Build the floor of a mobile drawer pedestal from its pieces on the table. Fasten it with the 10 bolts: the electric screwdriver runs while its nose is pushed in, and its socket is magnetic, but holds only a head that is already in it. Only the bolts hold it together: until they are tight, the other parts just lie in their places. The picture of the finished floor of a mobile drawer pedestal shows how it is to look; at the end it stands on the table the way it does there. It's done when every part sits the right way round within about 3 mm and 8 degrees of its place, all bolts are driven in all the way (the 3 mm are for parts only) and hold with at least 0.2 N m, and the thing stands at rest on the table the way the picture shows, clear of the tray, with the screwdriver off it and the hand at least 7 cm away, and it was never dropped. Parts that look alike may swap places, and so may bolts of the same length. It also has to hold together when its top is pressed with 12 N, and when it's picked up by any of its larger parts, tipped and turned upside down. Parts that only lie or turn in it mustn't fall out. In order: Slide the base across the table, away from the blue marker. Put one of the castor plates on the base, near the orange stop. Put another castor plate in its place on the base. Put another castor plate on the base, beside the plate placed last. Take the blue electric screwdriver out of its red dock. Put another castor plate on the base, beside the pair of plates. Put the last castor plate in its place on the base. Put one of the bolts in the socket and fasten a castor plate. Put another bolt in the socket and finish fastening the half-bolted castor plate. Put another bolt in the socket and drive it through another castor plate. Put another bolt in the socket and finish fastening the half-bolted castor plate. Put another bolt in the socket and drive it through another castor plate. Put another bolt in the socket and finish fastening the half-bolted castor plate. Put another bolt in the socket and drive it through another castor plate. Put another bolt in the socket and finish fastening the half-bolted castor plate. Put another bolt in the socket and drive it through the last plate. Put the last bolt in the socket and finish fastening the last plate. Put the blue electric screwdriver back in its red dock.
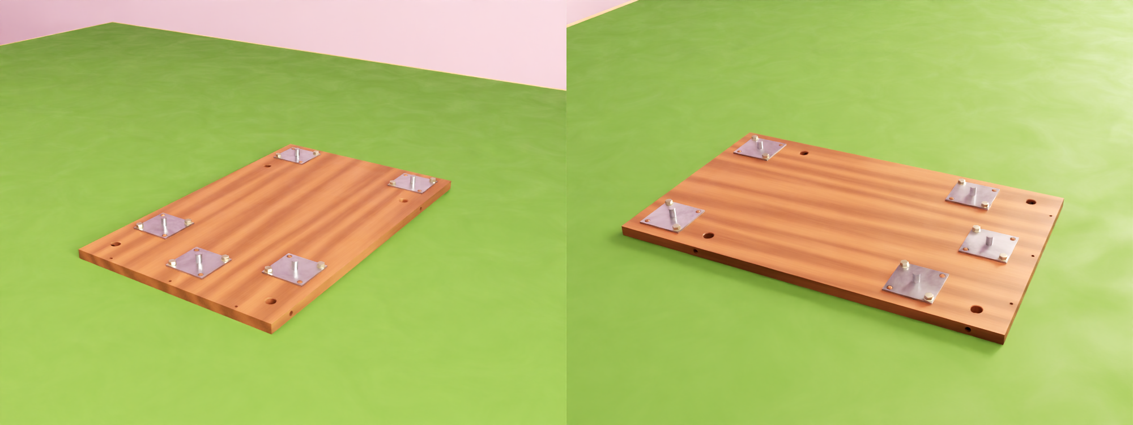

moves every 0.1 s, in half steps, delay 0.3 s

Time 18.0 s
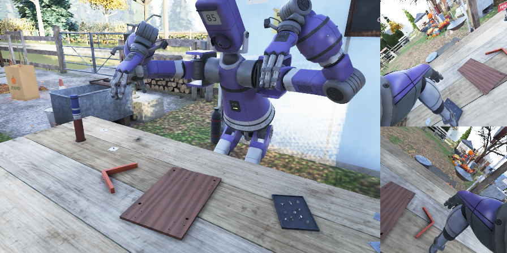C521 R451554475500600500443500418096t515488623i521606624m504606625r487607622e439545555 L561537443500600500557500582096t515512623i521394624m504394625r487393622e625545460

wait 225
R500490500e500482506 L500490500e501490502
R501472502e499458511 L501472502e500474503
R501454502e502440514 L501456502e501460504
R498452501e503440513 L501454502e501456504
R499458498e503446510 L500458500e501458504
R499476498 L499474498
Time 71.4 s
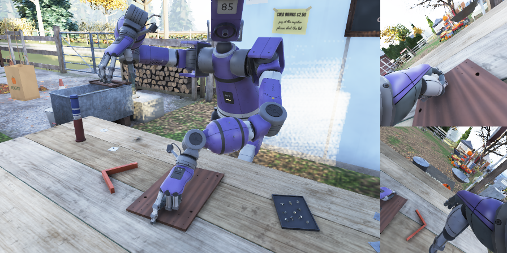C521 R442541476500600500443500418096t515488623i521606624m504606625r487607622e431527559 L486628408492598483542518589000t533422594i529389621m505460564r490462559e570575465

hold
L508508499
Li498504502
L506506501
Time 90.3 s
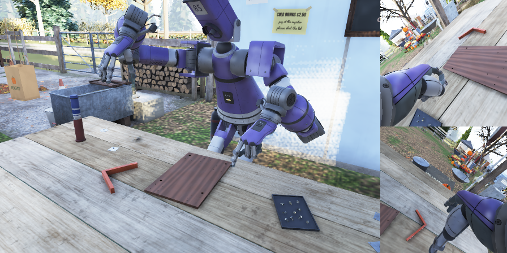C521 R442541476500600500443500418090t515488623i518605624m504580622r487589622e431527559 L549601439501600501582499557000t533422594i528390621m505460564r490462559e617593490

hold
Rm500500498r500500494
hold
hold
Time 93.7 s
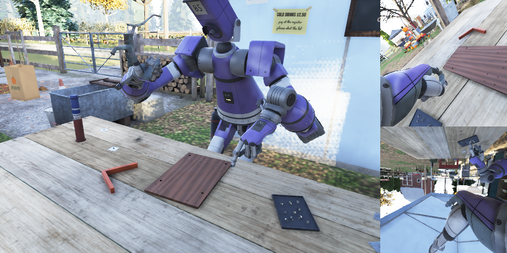C521 R466522455496426433580538453072t515488623i516606624m506544575r490541566e438575567 L550601439501600501582499557000t533422594i528390621m505460564r490462559e617593490

R438572504514516388500e512518504
R447584511510518389500e513518503
R455594518507522393500e512518502
R467598525505526399500e512518502
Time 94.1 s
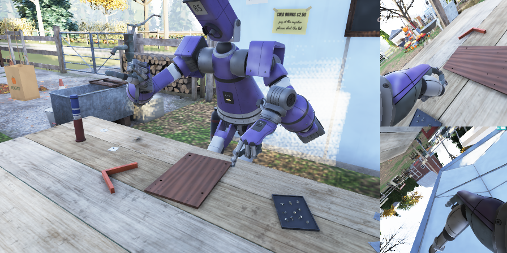C521 R447533452437471428577469444072t515488623i516606624m506544575r490541566e440579568 L549601439501600501582499557000t533422594i528390621m505460564r490462559e617593490

R471602533504530403500e512516502
R463608545504536406500e509514508 L500500500
R445614558506544410500e505512517
R430620577506554410500e500510526
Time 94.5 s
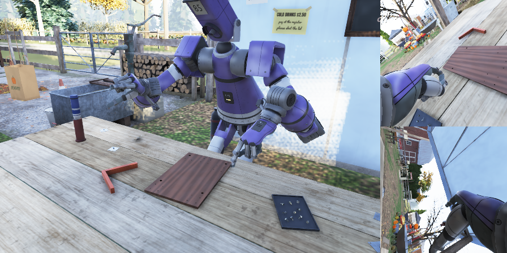C521 R438555457426530439526430434072t515488623i516606624m506544575r490541566e442582569 L549601439501600501582499557000t533422594i528390621m505460564r490462559e617593490

R430616590507560415500e499506530
R439610597509564425500e498504532
R456594596508562437500e497502526
R467584594508560445500e497504526
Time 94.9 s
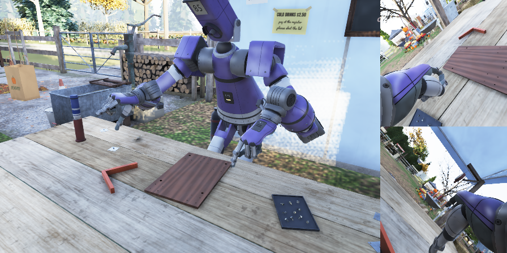C521 R427581471446576463457437435072t515488623i516606624m506544575r490541566e443585573 L549601439501600501582499557000t533422594i528390621m505460564r490462559e617593490

R476570594509558454500e498502524
R479558589510554462500e497500523
R483546581510548469500e495498522
R485536573510542472500
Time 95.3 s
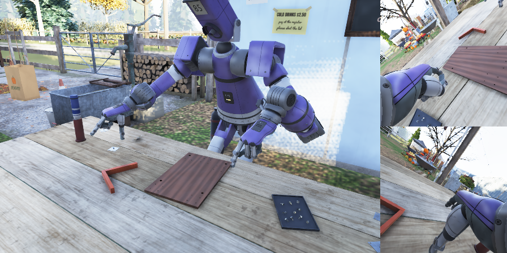C521 R420601492474595485413470462072t515488623i516606624m506544575r490541566e443586579 L549601439501600501582499557000t533422594i528390621m505460564r490462559e617593490

R487526564509536476500e496496517
R490518551508530483500
R493512538506522489500
R496508520504512495500
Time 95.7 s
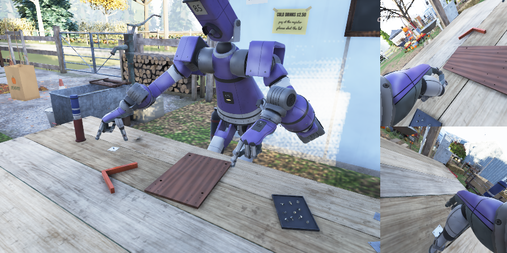C521 R417611509493600496401493492072t515488623i516606624m506544575r490541566e442587584 L549601439501600501582499557000t533422594i528390621m505460564r490462559e617594490

R497502507501504498500
hold
hold
hold
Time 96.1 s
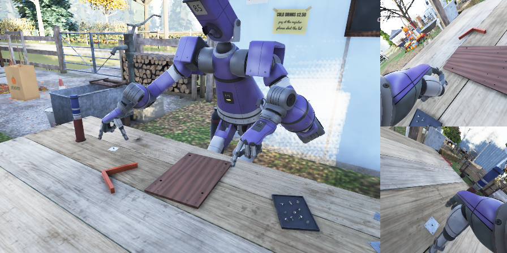C521 R417613516500600500400500506072t515488623i516606624m506544575r490541566e442587587 L549601439501600501582499557000t533422594i528390621m505460564r490462559e617593490

hold
Rt500501500i500499500
Rt500507502i499493502
Rt500512501i500489501
Rt500514500i500485499
Rt500511497i500488495
Rt500509493i500489488
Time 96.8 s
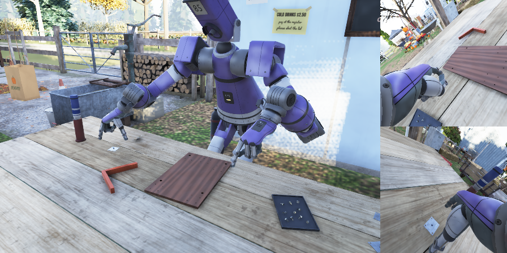C521 R416613515500600500400500505067t515491624i515602625m506544575r490541566e442586587 L549601439501600501582499557000t533422594i528390621m505460564r490462559e617593490

Rt500511486i501488484
Rt501511485i501489487
Rt501511488i501490493
Rt501512494i501491498
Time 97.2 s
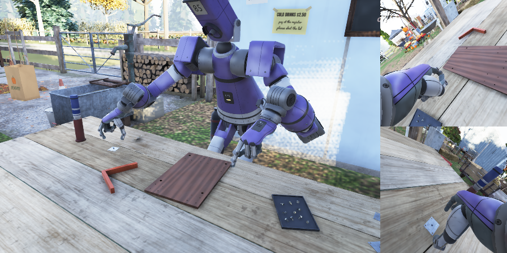C521 R416613515500600500400500505042t515507620i515583617m506544575r490541566e442586587 L549601439501600501582499557000t533422594i528390621m505460564r490462559e617593490

Rt501510498i502488500
Rt501510500i501489501
Ri501495500
Rt500505500i500497500
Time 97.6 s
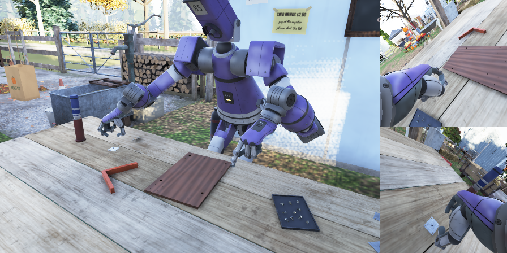C521 R416613515500600500400500505021t517521606i517570607m506544575r490541566e442586587 L549601439501600501582499557000t533422594i528390621m505460564r490462559e617593490

Rt500504500
Rt500498498i501494498m500500499r500500499
Rt501505496i502489495m500500497r500500497
Rt501512493i503484491
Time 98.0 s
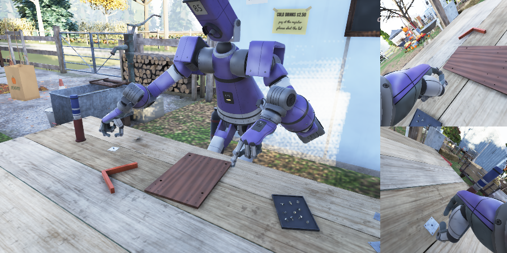C521 R416613515500600500400500505009t517529607i518563608m506543574r490541566e442586587 L549601439501600501582499557000t533422594i528390621m505460564r490462559e617593490

Rt501512495i502489494m500500497r500500497
Rt499495503i498509504m500500502r500500502
Rt499495504i498511506m500500503
hold
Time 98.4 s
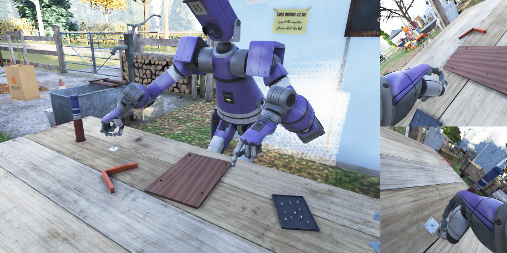C521 R416613515500600500400500505000t518537602i520550602m506543572r490541563e442586587 L549601439501600501582499557000t533422594i528390621m505460564r490462559e617593490

Ri499504502
Rt500500501
hold
hold
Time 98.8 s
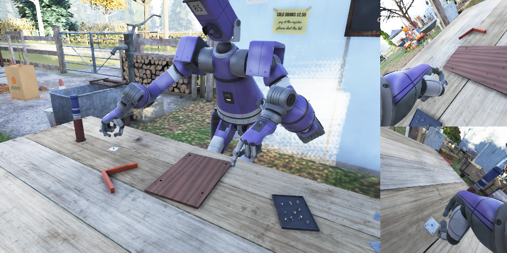C521 R416613515500600500400500505004t517533606i518561608m506543574r490541566e442586587 L549601439501600501582499557000t533422594i528390621m505460564r490462559e617593490

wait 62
R501504498
R501510498e497496500
R500522497
R498534493
R501544493
R501544493
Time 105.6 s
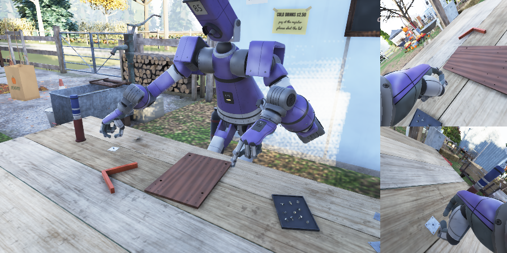C521 R417615515500600500400500505005t517533607i518561608m506543574r490541566e442586587 L549601439501600501582499557000t533422594i528390621m505460564r490462559e617593490

R501540496
R500530497500502500500
R500518500
R500510500500500500500
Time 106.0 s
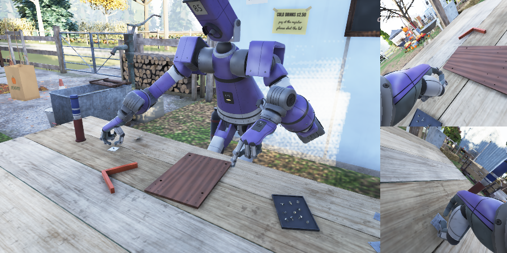C521 R416623514500600500400500505005t517533607i518561608m506543574r490541566e444589587 L549601439501600501582499557000t533422594i528390621m505460564r490462559e617593490

R500506500
R500504500
hold
hold
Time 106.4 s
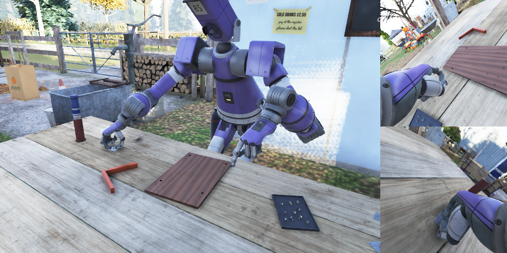C521 R416627514500600500400500506005t517533607i518561608m506543574r490541566e445590587 L549601439501600501582499557000t533422594i528390621m505460564r490462559e617593490

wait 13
Ri499501500
hold
hold
hold
hold
hold
hold
Ri499500500
hold
R502502501t500501500i500498500
Rt500502499i500498499
Rt501504498i501496498m500500498r500500498
Rt501506497i501495498m500500497r500500497
Rm500500497
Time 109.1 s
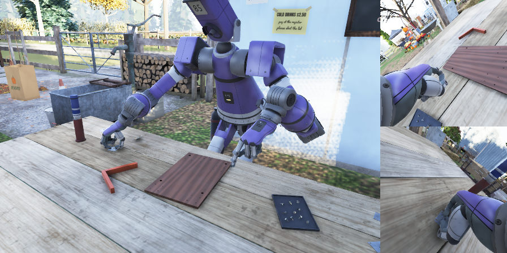C521 R416627514500600500400500506005t517533607i518561608m506543574r490541566e445590587 L549601439501600501582499557000t533422594i528390621m505460564r490462559e617593490

Rm500500497r500500497
Rt500502499i500498499m500500497r500500497
Rt500502500i500498500m500500497
Rt500502500i500497500m500500497r500501497
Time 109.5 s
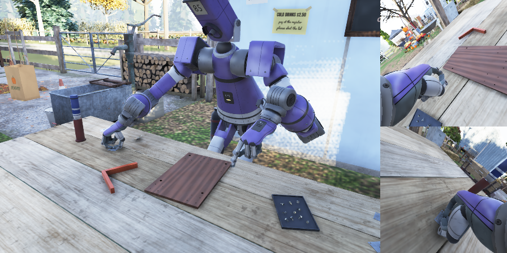C521 R417627514500600500400500506000t518538604i519557606m506543571r490541563e445590587 L549601439501600501582499557000t533422594i528390621m505460564r490462559e617593490

Rt500503499i500497499m500500497r500501497
Rt500503499i501496498m500500497
Rt500502500i500497499m500500497r500501498
Rt500503499m500501498r500501498
